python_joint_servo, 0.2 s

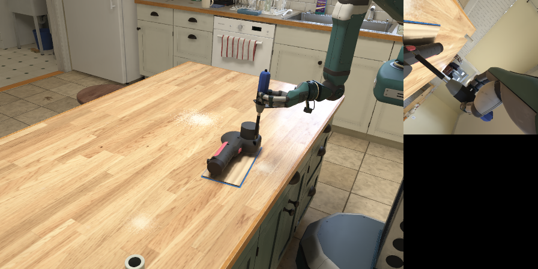R joints -49 49 132 -91 -89, 442 393 245, 98 21 0, -21 98 1, 26, tips 15 27 124, 24 68 126, 7 68 126. Torso joints 698. Base. Camera 78 1395 653, 45 -76 -47, -85 -52 4
arm.servo_j([-0.860, 0.858, 2.298, -1.594, -1.560])
arm.gripper.move(0.026)
arm.move_thumb(0.015, 0.027, 0.124)
arm.move_index(0.024, 0.068, 0.126)
arm.move_middle(0.007, 0.068, 0.126)
torso.move(0.698)
base.move(0.000, 0.000, 0.000)

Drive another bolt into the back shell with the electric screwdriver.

arm.servo_j([-0.856, 0.858, 2.301, -1.597, -1.560])
arm.gripper.move(0.011)
arm.move_thumb(0.017, 0.057, 0.113)
arm.move_index(0.022, 0.052, 0.121)
arm.move_middle(0.005, 0.054, 0.120)
